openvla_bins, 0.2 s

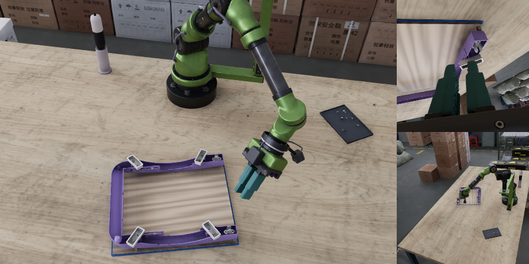R 110 143 1050, -48 84 26, 49 50 -71, 14. Camera 961, 0 -70 -71

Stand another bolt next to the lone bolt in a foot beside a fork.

154 109 145 134 138 129 39
